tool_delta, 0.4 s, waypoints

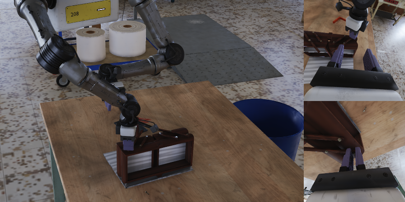R -66 995 1526, 0 100 0, -7 0 -100, 10. L -120 900 1681, 31 36 -88, -94 0 -34, 54. Base. Camera 1174, 1 46 89, 100 -2 0

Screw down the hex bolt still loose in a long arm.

R500500500500500486490 L500500500 B500500500
